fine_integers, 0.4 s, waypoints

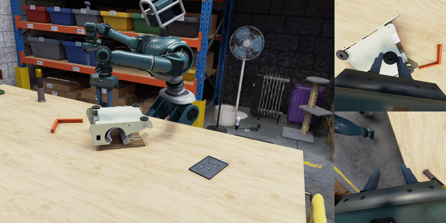R 408 -202 243, 0 -1 -100, 90 44 0, 58. L 523 395 185, -1 -1 -100, 61 -79 0, 38. Base. Camera 870 1497 579, -48 -80 -35, -87 50 6
40827,-20183,24294,16622,26632,-92,5786,52277,39460,18511,29721,10078,-180,3821,0,0,0

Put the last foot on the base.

40829,-20186,24292,16624,26634,-98,5786,54906,43911,15660,29796,10092,-54,89,-12,24,3
